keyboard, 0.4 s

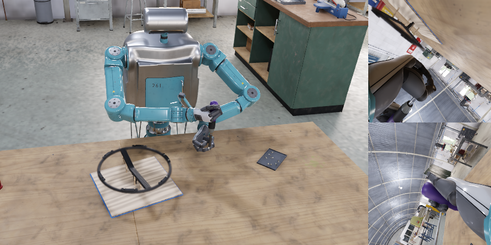R 209 751 1376, 89 -40 23, 26 3 -97, 0, tips 65 96 78, 21 30 78, 5 27 64. L 161 961 1359, 50 -5 -86, 86 -12 50, 0, tips 18 -41 106, 19 -54 108, 7 -45 63. Base. Camera 1093, 3 52 85, 100 -5 0

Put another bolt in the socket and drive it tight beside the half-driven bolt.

R> f2 L> a2 s1 k1 e14
